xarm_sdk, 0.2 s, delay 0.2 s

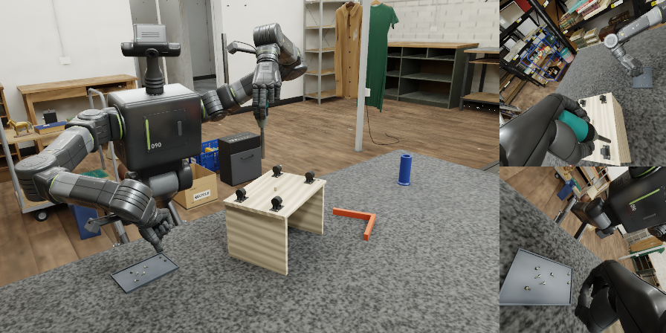R 507 -210 70, 10 28 -96, -93 36 0, 0, tips 18 39 106, 19 52 108, 6 44 67, -10 42 59, -21 40 54. L 488 130 358, -1 -1 -100, -75 66 0, 29, tips 14 -21 124, 24 -64 126, 7 -65 125, -10 -43 56, -22 -42 51. Base. Camera 1336 -492 600, -77 53 -35, 57 82 -4
right.set_servo_cartesian([506.6, -209.9, 70.0, 179.8, 17.2, -111.1])
right.set_gripper_position(0)
right.move_thumb(17.8, 39.3, 106.3)
right.move_index(19.0, 52.1, 108.0)
right.move_middle(6.4, 44.2, 66.5)
right.move_ring(-10.0, 41.8, 59.1)
right.move_little(-21.3, 40.4, 53.7)
left.set_servo_cartesian([488.0, 129.7, 358.4, 179.8, -0.9, -131.2])
left.set_gripper_position(256)
left.move_thumb(13.9, -20.8, 124.2)
left.move_index(24.5, -63.9, 125.5)
left.move_middle(6.7, -65.5, 125.1)
left.move_ring(-10.1, -43.1, 56.1)
left.move_little(-22.0, -41.7, 50.8)
base.move(0.0, 0.0, 0.0)

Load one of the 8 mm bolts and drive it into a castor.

right.set_servo_cartesian([512.7, -148.6, 134.2, 178.7, 47.6, -113.5])
right.set_gripper_position(5)
right.move_thumb(17.7, 41.6, 104.6)
right.move_index(19.5, 49.0, 106.1)
right.move_middle(6.3, 44.3, 66.6)
right.move_ring(-10.2, 41.3, 59.5)
right.move_little(-21.0, 40.4, 53.7)
left.set_servo_cartesian([503.6, 25.8, 383.7, 179.3, -0.8, -155.5])
left.set_gripper_position(125)
left.move_thumb(15.8, -47.9, 116.1)
left.move_index(21.8, -50.4, 121.1)
left.move_middle(5.9, -53.2, 120.3)
left.move_ring(-10.1, -42.7, 55.9)
left.move_little(-21.6, -41.3, 50.8)
